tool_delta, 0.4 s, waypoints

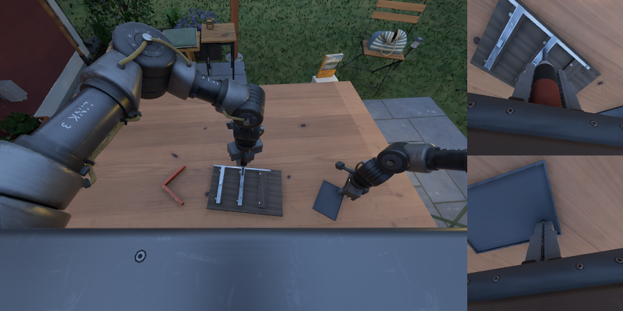R 460 742 246, 0 100 0, 57 0 82, 2. L 38 604 324, 0 100 1, 94 0 34, 31. Base. Head 0 60. Camera 757, 0 87 50, 100 0 0

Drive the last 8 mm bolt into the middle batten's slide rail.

R500500501500500500498 L501500502500500500479 E501500
